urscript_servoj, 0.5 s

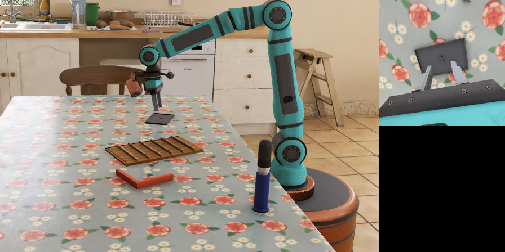R joints 42 6 109 2 75 11, 505 -386 819, -10 14 -98, 80 60 0, 44. Base. Camera 1828 1266 1395, -64 -70 -30, -74 67 3
servoj([0.7297, 0.1003, 1.8958, 0.0343, 1.3107, 0.1846])
rq_move(153)
set_base([0.000, 0.000, 0.0000])

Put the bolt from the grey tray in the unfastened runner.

servoj([0.7285, 0.0817, 1.9152, 0.0292, 1.2591, 0.1863])
rq_move(136)
set_base([0.000, 0.000, 0.0001])
